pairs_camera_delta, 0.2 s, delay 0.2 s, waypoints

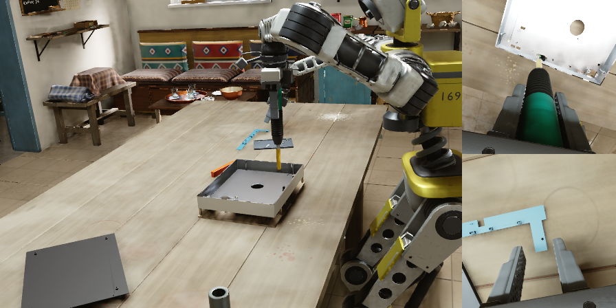R 153 -146 2070, -33 83 45, 33 -35 88, 32. L 119 -111 1330, 7 94 34, 26 -35 90, 31. Base. Camera 647, -7 -94 -34

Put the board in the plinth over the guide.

R: position x=-1 y=+28 z=+10 rotation rx=+0.1 ry=-0.4 rz=-0.4 | L: position x=+0 y=+0 z=+0 rotation rx=+0.2 ry=+0.1 rz=-0.4 grip=-31 | base forward=+0 left=+0 turn_left=+0.0
